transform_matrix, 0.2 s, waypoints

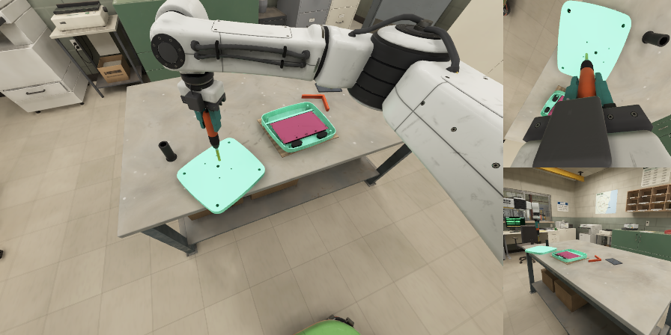R 900 153 1048, 0 0 -100, 64 77 0, 30. Base. Head -20 56. Camera 509 170 1383, 52 -19 -83, -34 -94 0
matrix: -0.772 0.636 0.003 0.900 0.636 0.772 -0.003 0.153 -0.004 0.000 -1.000 1.048; gripper: 0.030
base: 0.000 0.000 0.000
head: -0.347 0.979

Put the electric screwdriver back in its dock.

matrix: -0.772 0.636 0.002 0.900 0.636 0.772 -0.003 0.153 -0.004 -0.001 -1.000 1.048; gripper: 0.000
base: 0.012 0.013 0.000
